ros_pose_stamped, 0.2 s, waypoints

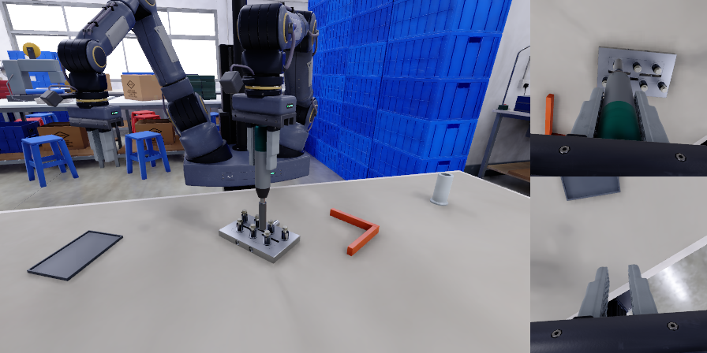R 332 -400 174, 0 -1 -100, -50 -87 1, 20. L 564 -54 210, 0 -1 -100, -78 -62 0, 31. Base. Camera 1046 -164 369, -91 22 -36, 23 97 0
right_pose: {position: {x: 0.3321, y: -0.3998, z: 0.1736}, orientation: {x: 0.966, y: -0.259, z: -0.001, w: 0.003}}
right_gripper: {position: 0.0196}
left_pose: {position: {x: 0.5637, y: -0.0540, z: 0.2100}, orientation: {x: 0.901, y: -0.434, z: 0.001, w: 0.003}}
left_gripper: {position: 0.0308}
base: {forward: 0.0000, left: 0.0000, turn_left: 0.000}

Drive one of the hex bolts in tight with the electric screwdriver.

right_pose: {position: {x: 0.3320, y: -0.3998, z: 0.1736}, orientation: {x: 0.966, y: -0.259, z: -0.001, w: 0.004}}
left_pose: {position: {x: 0.5586, y: -0.0454, z: 0.2092}, orientation: {x: 0.901, y: -0.434, z: 0.001, w: 0.003}}
left_gripper: {position: 0.0000}
base: {forward: -0.0001, left: -0.0001, turn_left: 0.000}
